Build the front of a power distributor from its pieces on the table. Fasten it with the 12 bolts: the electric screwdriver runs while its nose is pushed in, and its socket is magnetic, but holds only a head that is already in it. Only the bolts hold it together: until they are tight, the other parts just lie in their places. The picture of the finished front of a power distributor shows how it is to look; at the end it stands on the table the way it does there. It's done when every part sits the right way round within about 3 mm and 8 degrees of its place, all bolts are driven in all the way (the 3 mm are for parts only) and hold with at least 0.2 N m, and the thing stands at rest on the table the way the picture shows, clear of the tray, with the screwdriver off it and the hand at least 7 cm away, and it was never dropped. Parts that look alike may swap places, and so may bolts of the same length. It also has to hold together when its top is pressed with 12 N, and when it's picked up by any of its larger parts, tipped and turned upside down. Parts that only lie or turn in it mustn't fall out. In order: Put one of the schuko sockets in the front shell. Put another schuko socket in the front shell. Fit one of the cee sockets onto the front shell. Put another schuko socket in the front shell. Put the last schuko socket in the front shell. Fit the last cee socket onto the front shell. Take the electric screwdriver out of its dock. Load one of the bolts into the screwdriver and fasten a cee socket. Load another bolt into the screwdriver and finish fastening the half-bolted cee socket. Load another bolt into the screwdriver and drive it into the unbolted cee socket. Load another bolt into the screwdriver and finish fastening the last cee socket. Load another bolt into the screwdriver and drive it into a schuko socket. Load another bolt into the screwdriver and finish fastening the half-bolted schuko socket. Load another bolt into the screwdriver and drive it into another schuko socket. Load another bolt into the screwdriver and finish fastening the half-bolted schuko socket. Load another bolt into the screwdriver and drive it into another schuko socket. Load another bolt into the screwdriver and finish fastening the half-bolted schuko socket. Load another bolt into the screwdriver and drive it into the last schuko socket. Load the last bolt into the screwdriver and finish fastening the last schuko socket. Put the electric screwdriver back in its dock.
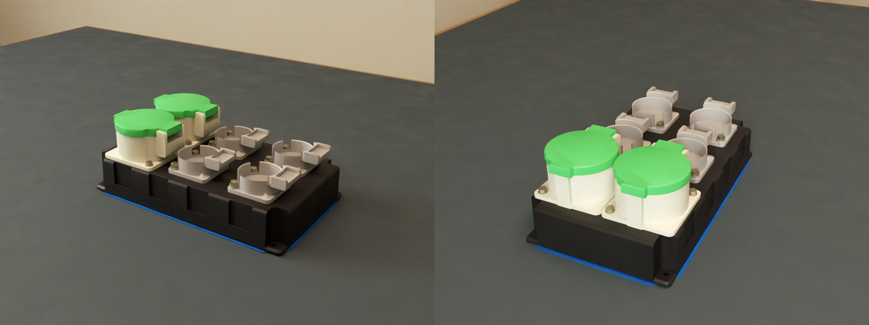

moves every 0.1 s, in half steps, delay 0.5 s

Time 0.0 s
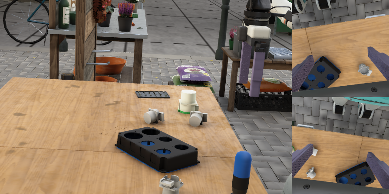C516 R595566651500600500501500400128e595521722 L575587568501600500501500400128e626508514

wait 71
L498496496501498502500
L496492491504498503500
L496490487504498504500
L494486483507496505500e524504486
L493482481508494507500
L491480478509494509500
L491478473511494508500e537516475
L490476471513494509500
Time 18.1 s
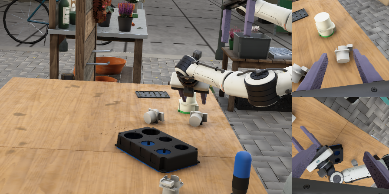C516 R579566657492589456546464419101e606543747 L553629676522561576596500473061e583584565

R470510515478482522500 L500504500
R470510515478482522500
R470510515478484524500
R471510514480486523500
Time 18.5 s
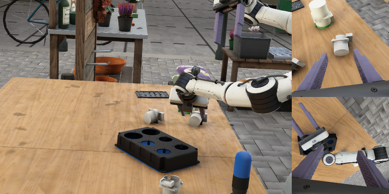C516 R572568660488579440563459434079e615551754 L553641676522561576596500473061e586589568

R475508512483488520500
R482506509487492515500
R487504506492496511500
R495502503
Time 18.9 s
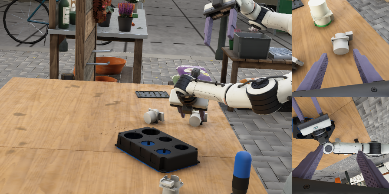C516 R566570664485565426578462451079e624557759 L553643676521561576596500473061e586590568

hold
hold
R500500500
hold
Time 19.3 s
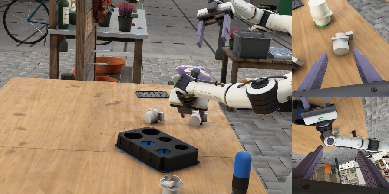C516 R561571666483554418586468461079e630560761 L553643676521561576596500473061e586590568

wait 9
L502502504
L504506512500502500500
L508516521500504500500
L513524531500504500500
L515530535
L512528534500502500500
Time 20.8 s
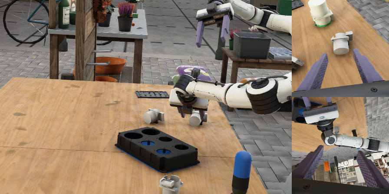C516 R560571666483553417587468462079e631560761 L553642676521561576596500473061e586590568

L507522528
L504512518
L502508508
hold
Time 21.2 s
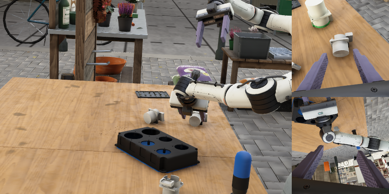C516 R560571666483553417587468462079e631560761 L555646680523561576596500471061e587591574

hold
L500500500500500500460
L500500500500500500460
L500500500500500500460
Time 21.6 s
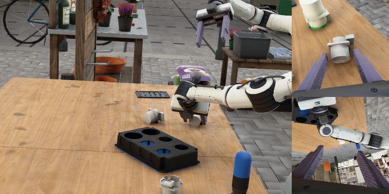C516 R560571666483553417587468462079e631560761 L557650686524561576595500470061e589593581

hold
L500500500500500500460
L500500500500500500490
L500500500500500500490
L500500500500500500490
hold
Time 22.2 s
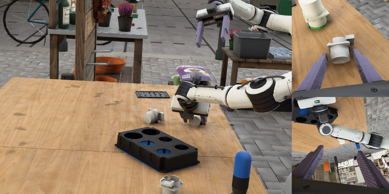C516 R560571666483553417587468462079e631560761 L557651687524561576595500470058e589593582

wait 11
L500498500
L500492500
L500482500
L500468500
L499454498504500498500
L499440489508498494500e486484467
L501428479513498489500
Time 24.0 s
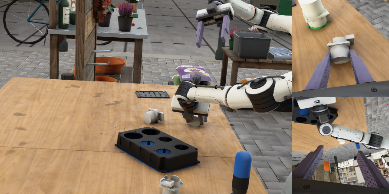C516 R560571666483553417587468462079e631560761 L557650687524561576595500470043e589593582

L501418470518498487500
L502414463524496481500
L505416455527496478500
L504416454527498478500
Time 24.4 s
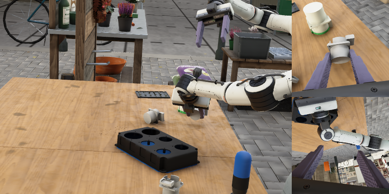C516 R560571666483553417587468462079e631560761 L557643686524560577595500470043e588591579

L504416454527498478500e512514452
L503418456528498475500
L504424454528500475500
L503426452529500477500
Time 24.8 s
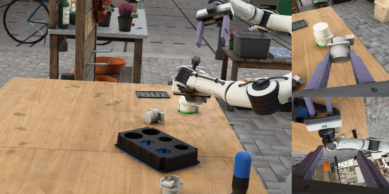C516 R560571666483553417587468462079e631560762 L557625679527545585596493473043e586590567

L503430452529500477500
L503436452526502476500
L502446454525502479500e516516479
L501456462522502482500
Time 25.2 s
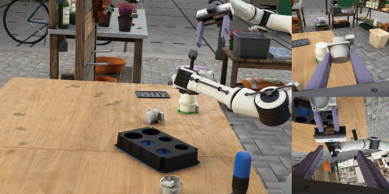C516 R560571666483553417587468462079e631560762 L558607669532522592594482472043e589594556

L502468472515502486500
L500480482509500491500
L500492491504500496500e508512503
hold
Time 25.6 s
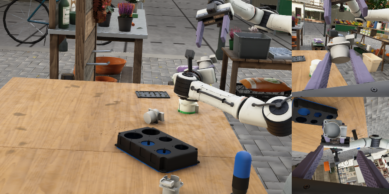C516 R560571666483553417587468462079e631560762 L558592658533498594590472467043e594598550

hold
hold
hold
hold
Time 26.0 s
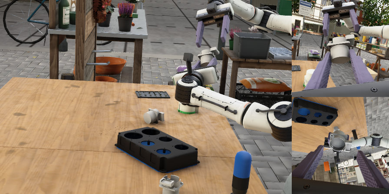C516 R560571666483553417587468462079e631561761 L558586653533485593587467464043e596601547

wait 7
R499504494500498500500
R497512486
R496520473497498499500
R494526461497498499500e478508491
R493528459497498499500
R493524463
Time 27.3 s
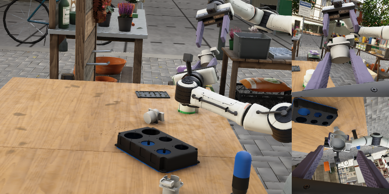C516 R560571666483553417587468462079e631561761 L558586653533485593587467463043e597602547

R496518473
R496510484
R498504492
hold
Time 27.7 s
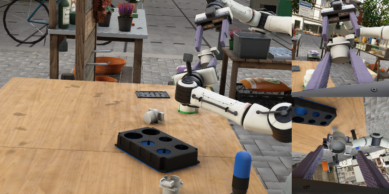C516 R559575661485552416587467464079e627562760 L558586653533485593587467463043e597602547

R500500500
R500500500500500500460
R500500500500500500460
R500500500500500500460
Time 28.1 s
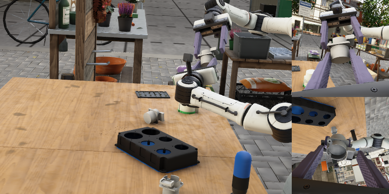C516 R558579654485552416587467464079e623564758 L558586653533485593587467463043e597602547

hold
R500500500500500500460
R500500500500500500490
R500500500500500500490
R500500500500500500490
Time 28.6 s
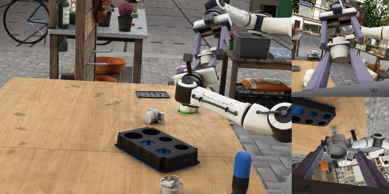C516 R558579654485552416587467464076e623564758 L558586653533485593587467463043e597602547

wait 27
L500500500500500500518
hold
hold
hold
R501498502
R501494506 L497500495
R502492513 L496502487
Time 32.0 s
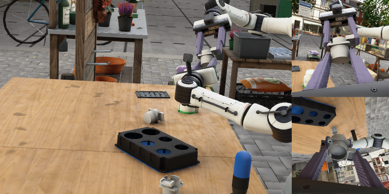C516 R558580654485552416587467464061e623564758 L559586653534485593587467463043e597602548

R498490514504500498500 L492498470499500503500
R493492512507502496500 L489494456497498504500
R480506492511506495500 L489478445492498506500
R469524469516508492500 L491464437487496511503
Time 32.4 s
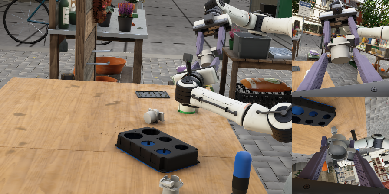C516 R558580654485552416587467464061e623564758 L558586653534485593587467463061e597602548

R458538452520510490500 L496456428483496515500
R454548443522512491500 L497456421479496517500
R452554439523512493500e422490442 L497458417478496520500
R452558439523514493500 L497464412477496520500
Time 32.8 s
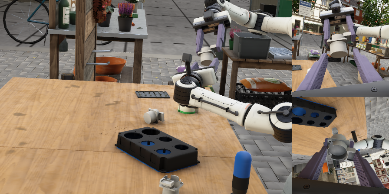C516 R557578657485554417587467463061e623563758 L557586647533486593588468464061e597601544

R453560441522514491500 L498472410475496521500
R455562444521514492500 L497476408475498521500e514440446
R456566448521512494500 L497480403473498522500
R458568447520512495500 L495484400473498522500
